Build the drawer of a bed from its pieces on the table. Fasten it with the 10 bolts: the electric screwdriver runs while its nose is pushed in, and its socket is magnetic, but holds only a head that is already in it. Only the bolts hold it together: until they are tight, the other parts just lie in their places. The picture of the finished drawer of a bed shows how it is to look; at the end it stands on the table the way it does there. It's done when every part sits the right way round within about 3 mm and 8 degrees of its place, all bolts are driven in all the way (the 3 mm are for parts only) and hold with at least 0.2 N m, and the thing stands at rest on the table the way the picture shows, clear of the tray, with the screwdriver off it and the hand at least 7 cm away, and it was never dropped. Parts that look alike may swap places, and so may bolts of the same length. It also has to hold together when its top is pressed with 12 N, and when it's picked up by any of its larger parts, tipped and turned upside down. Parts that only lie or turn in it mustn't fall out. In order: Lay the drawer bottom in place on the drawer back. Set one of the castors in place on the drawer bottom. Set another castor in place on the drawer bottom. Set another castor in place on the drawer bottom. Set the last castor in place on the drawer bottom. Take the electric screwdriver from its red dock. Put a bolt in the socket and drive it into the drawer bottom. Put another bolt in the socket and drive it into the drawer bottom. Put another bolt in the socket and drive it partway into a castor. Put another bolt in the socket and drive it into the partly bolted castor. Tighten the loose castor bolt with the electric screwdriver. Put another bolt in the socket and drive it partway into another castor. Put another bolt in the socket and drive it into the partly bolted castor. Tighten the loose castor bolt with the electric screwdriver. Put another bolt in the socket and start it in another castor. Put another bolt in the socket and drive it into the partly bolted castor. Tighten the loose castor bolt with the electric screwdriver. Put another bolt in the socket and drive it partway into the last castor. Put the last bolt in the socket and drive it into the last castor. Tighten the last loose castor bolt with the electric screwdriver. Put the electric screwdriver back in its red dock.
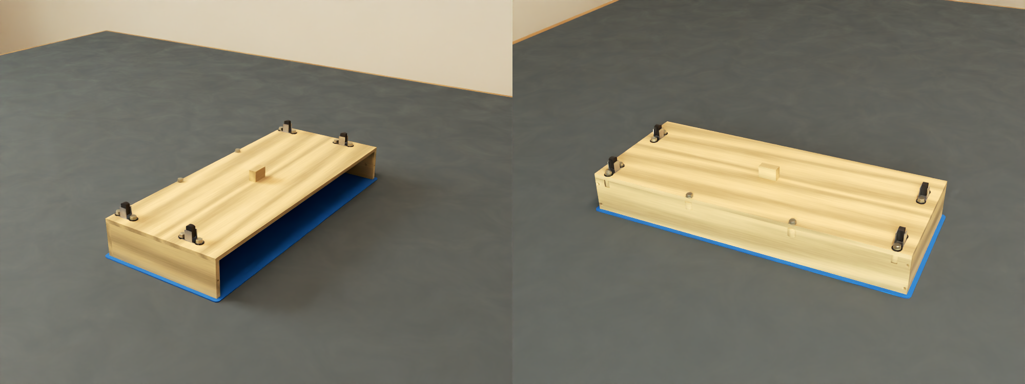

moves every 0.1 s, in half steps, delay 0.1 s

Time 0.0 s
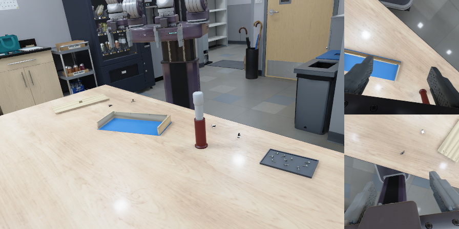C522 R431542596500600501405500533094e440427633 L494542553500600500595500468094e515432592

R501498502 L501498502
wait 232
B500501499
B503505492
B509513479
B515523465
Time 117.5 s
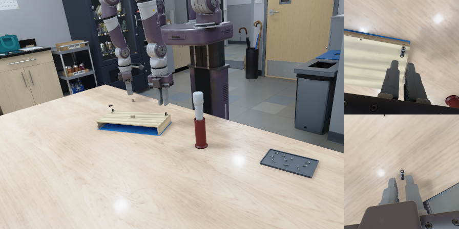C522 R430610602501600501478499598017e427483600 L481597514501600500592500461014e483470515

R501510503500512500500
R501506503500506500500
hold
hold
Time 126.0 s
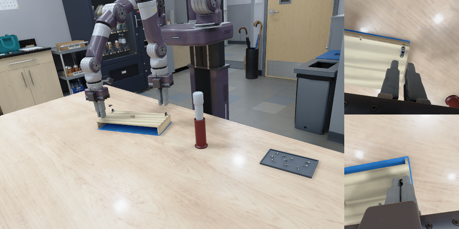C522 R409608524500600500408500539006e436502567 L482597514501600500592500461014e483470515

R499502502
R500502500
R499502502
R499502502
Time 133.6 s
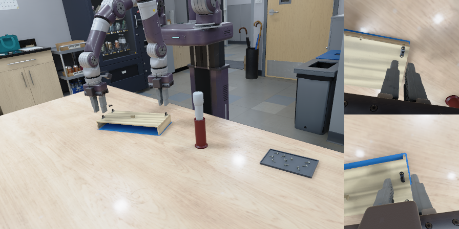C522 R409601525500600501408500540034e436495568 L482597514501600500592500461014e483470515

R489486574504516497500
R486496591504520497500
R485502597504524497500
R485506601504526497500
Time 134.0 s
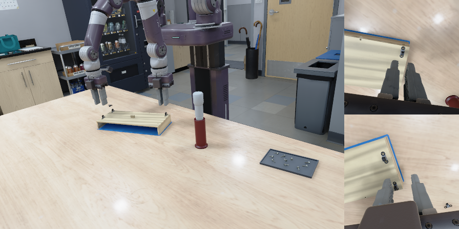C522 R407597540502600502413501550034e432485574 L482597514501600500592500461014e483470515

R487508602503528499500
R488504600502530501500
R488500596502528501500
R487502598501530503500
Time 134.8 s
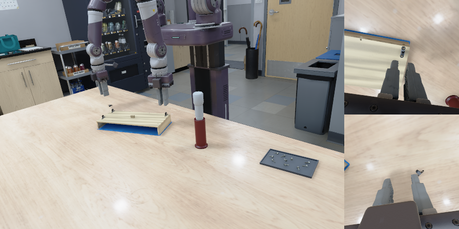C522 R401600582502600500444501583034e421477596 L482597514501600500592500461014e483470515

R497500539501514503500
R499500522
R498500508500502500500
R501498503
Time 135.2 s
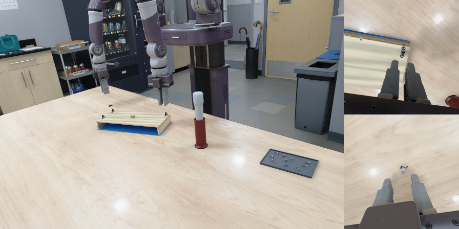C522 R400600591500600500453500588034e419476602 L482597514501600500592500461014e483470515

hold
hold
hold
hold
hold
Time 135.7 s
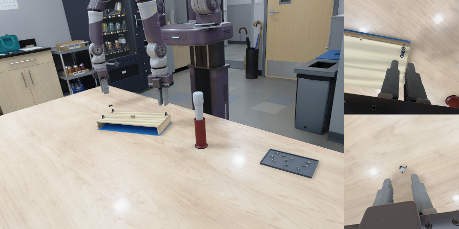C522 R400600591501600500454500589034e419476602 L482597514501600500592500461014e483470515

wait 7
R502498501500506500500
R502498501500514500500
R503498504502524501500
R503496504502536501500
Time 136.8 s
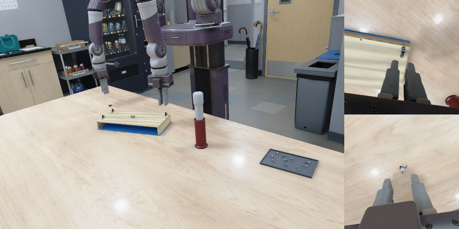C522 R400600591501600500458500591034e419476602 L482597514501600500592500461014e483470515

R503498504500550500500
R504500506500562500500
R504500506500564500500
R504498506500562500500
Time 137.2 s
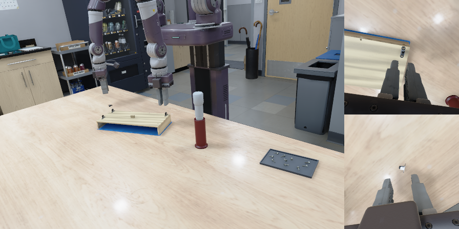C522 R400600592501600501493499600034e419476602 L482597514501600500592500461014e483470515

R504498506500564500500
R505498504500566500500
R505498504502566501500
R505498504502564501500
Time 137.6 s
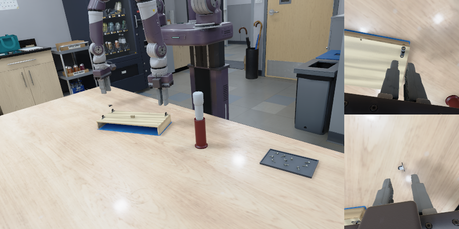C522 R400600593501600501541499591034e418476603 L482597514501600500592500461014e483470515

R505498504499562502500
R505500504499564502500
R505500504500564500500
R505500504500564500500
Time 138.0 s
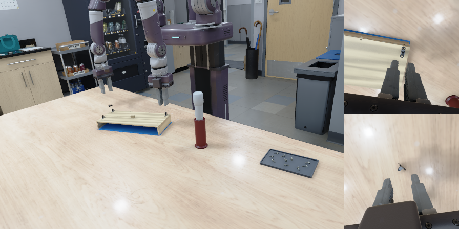C522 R401600594501600501580499561034e419476603 L482597514501600500592500461014e483470515

R504500506500564500500
R502500505500564500500
R503502504500562500500
R505506504500556500500
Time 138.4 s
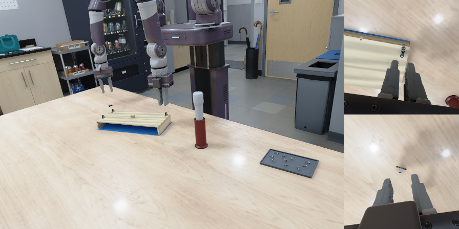C522 R402601595501600501599498515034e418476604 L482597514501600500592500461014e483470515

R504516506500546500500
R502526505501534503500
R504536506501520503500e497536501
R505540504500508500500
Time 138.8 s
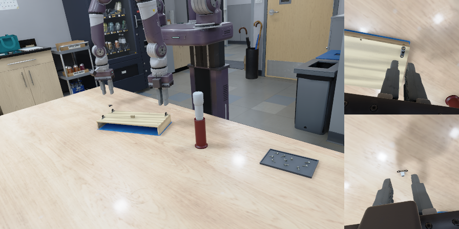C522 R402604596501600501598499479034e417479604 L482597514501600500592500461014e483470515

R506534505
R503524504
R503514504
R502504501
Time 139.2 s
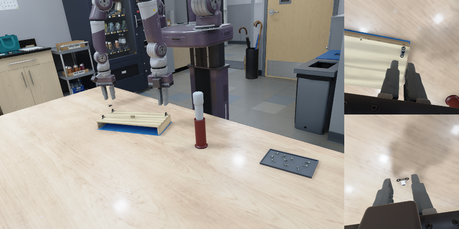C522 R403612597502600501597499476034e416487604 L482597514501600500592500461014e483470516

hold
hold
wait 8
R500500500
R500504500499500502500
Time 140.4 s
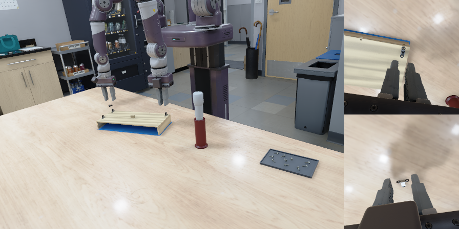C522 R403613597501600501597499476034e416488604 L482597514501600500592500461014e483470516

R502510501
R503518499
R503522499
R503520499499500502500
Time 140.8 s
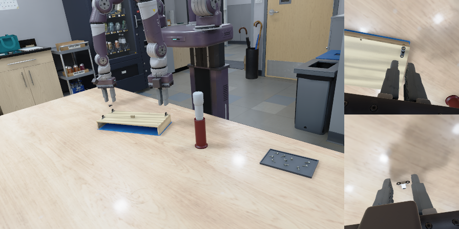C522 R403616597501600500597499476034e416490603 L482597514501600500592500461014e483470516

R503516499
R501510498
R500506500
hold
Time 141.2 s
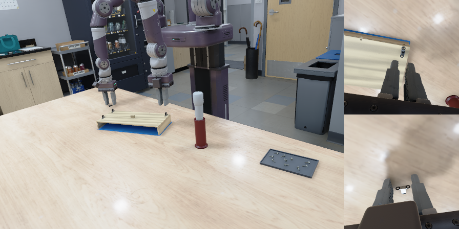C522 R403620597500600500597500476034e415494603 L482597514501600500592500461014e483470516

R502498501
hold
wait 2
R502498501500500500496
hold
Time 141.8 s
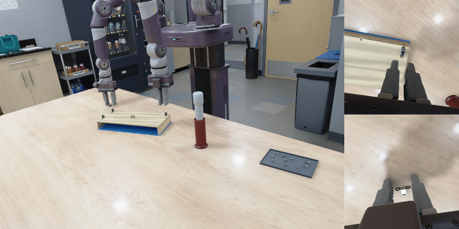C522 R403620597500600500597500476034e415494603 L482597514501600500592500461014e483470516

R502498501500500500496
hold
R502498501500500500496
hold
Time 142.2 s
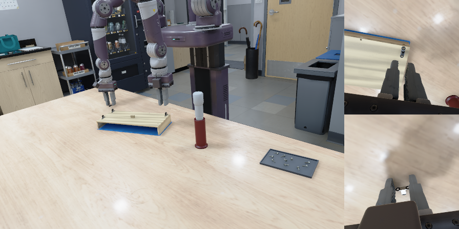C522 R403620597500600500597500476026e415494603 L482597514501600500592500461014e483470516

R500498500500500500496
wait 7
L502498501500500500503
R502494501 L499496502502504496500
R502486501 L493494506505510494500
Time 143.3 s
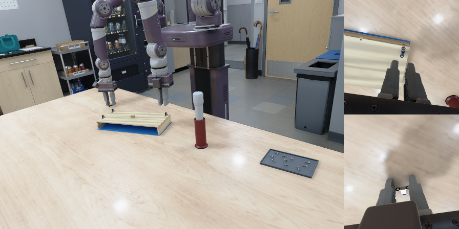C522 R402620597500600500597500476026e415494603 L482597514501600500592500461016e483470516

R504472500 L479492512511520492500
R506458496 L466488520520528490500
R506448492 L456482523531530495500
R509442486501498498500 L448478526539528505500
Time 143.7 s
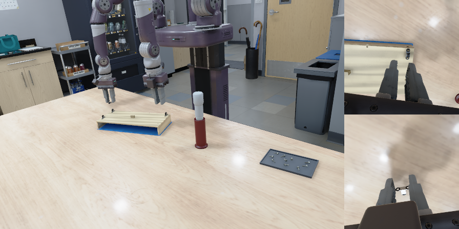C522 R403614596500600500597500476026e416489603 L477595517508599508586497449017e481469518

R516444475502488496500 L449478524543518521500
R526452459503478495500 L450478521546508535500
R538462443498466490500 L449478518543500545500
R549470430492454483500 L447476515541496555500
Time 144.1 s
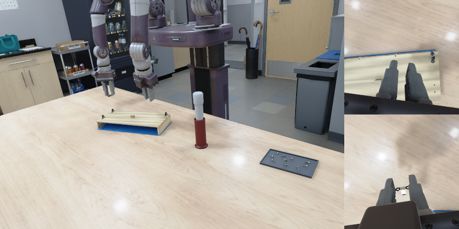C522 R406603591502600501599499484026e421478599 L466591522499593537576525440017e483471514

R552478427484452477500 L448474515530494558500
R552484427473458474500 L450474516517496557500
R548486427460466472500 L453478520506498547500
R543484427452470471500 L456484523501498536500
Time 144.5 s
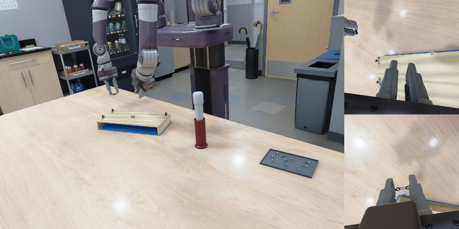C522 R417598575517598493597485519026e427476594 L454586526464575556558565451017e489476508

R542480425446472474500 L463490527498498523500
R545480424440474476500 L467494527497498512500
R544478426441472483500 L479496521
R541476431446474492500 L489498515501500503500
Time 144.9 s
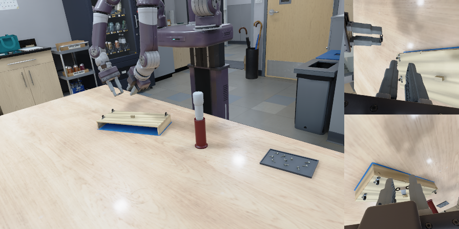C522 R426595559539585465586480546026e428483597 L445583531451567555546574450017e486477511

R542482436458478500500
R540488439467482504500 L501500503500500500500
R536492451480488504500
R531494462490494502500e522512486
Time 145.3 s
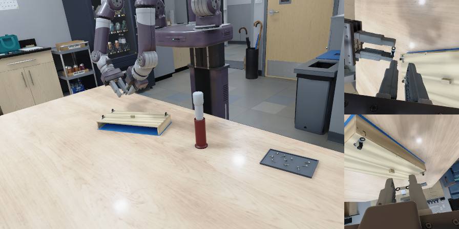C522 R435591544548571448576496565026e431488595 L443583533450567555545574450017e485478512

R525496476495496502500
R516498490
R508498497
hold
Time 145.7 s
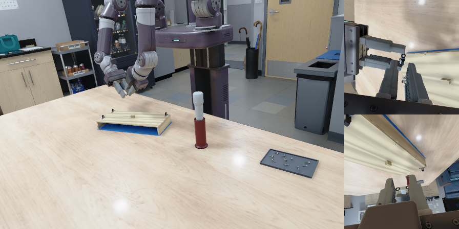C522 R440590538549569446574500567026e435490593 L443583533450567555545574450017e485478512

hold
L502498501
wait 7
L499500502
L496504503
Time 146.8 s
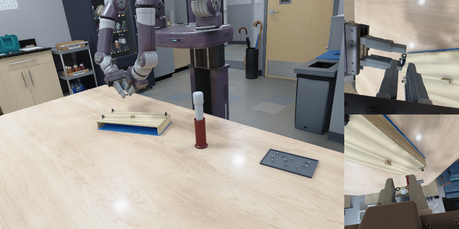C522 R440591538549569446574500567026e435490592 L443583533450567555545574450017e485478512

L494510504
L493512506
L493510506
L493508506500500500500
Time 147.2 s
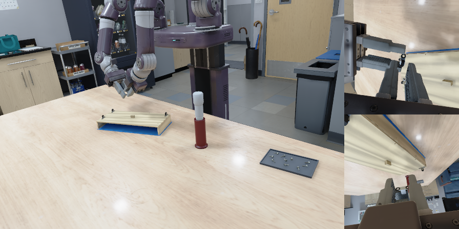C522 R440591538549569446574500567026e435490592 L442586533451567555545574450017e484480513

L496508505
L497506505
hold
hold
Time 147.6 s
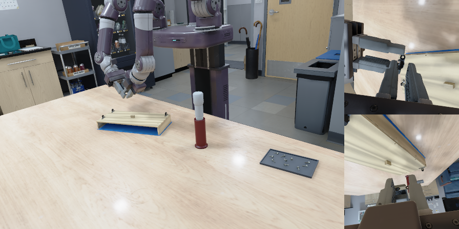C522 R440591538549569446574500567026e435490592 L440588534451567556545574451017e483482513

hold
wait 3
L502500501500500500494
hold
L502498501500500500497
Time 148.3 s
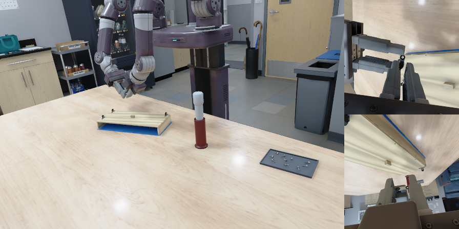C522 R440591538549569446574500567026e435490592 L440588534451567555545574451011e483482513

hold
L501498503500500500497
hold
R502498501500500500505
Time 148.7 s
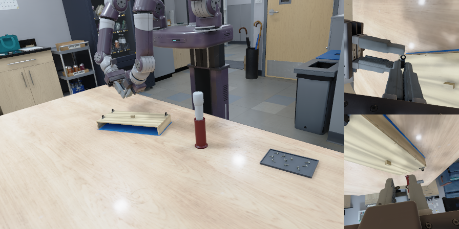C522 R440591538549569446574500567026e435490593 L440588534451567556545574451006e483482513

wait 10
R502498501500500500514
hold
hold
hold
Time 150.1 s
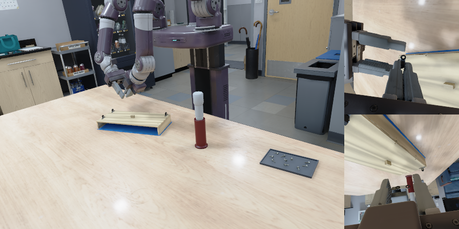C522 R440590538549569446574500567040e435489592 L440588534451567556545574451006e483482513

hold
hold
L502498501
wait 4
R501498503 L502496501
R497498505 L505494498
R492498512 L512490493501500498500
R489500519 L522490486502498492500
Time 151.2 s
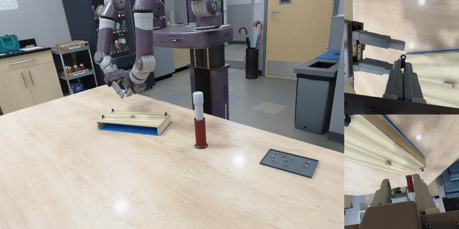C522 R439590539549569446574500567040e435489593 L441587534451567556545574451006e483482513

R484500524 L532494475498496481500
R482500525 L542502462493494468500
R483498521 L548512454487492458500
R490498513 L551520449476492453500
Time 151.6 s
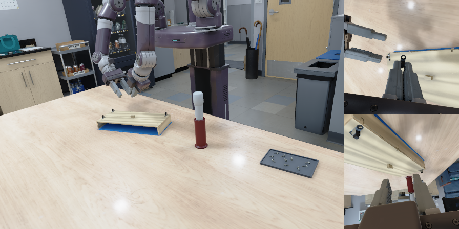C522 R436591543549569446574500567040e432489595 L449587527461576552559564451006e486477511

R496498509 L549524448468492452500
L546526449460492453500
L545526446457488460500
L547524443456480466500
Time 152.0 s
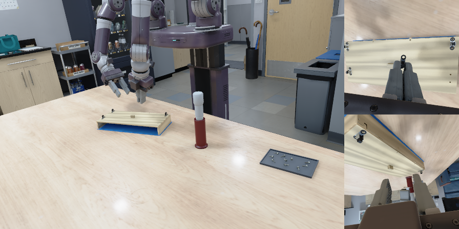C522 R434591545549569446574500567040e431489597 L459592515489595529579526445006e484472513

L547528443461476475500
L543536441470474488500
L538538447478478494500
L529534463487486498500
